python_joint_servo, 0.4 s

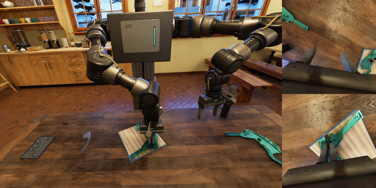R joints 73 -11 -112 67 -66 -8 -14, 462 44 41, 0 -1 -100, 6 -100 1, 8. L joints 89 51 -117 123 -67 -15 -4, 392 336 143, 0 0 -100, 29 -96 0, 80. Torso joints 815. Base. Camera 913 33 572, -87 -5 -49, -3 100 -5
right.servo_j([1.277, -0.187, -1.960, 1.175, -1.157, -0.146, -0.239])
right.gripper.move(0.008)
left.servo_j([1.557, 0.898, -2.043, 2.152, -1.171, -0.268, -0.073])
left.gripper.move(0.080)
torso.move(0.815)
base.move(0.000, 0.000, 0.000)

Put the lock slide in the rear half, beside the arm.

right.servo_j([1.270, -0.177, -1.959, 1.181, -1.151, -0.147, -0.237])
right.gripper.move(0.000)
left.servo_j([1.557, 0.898, -2.043, 2.151, -1.170, -0.266, -0.073])
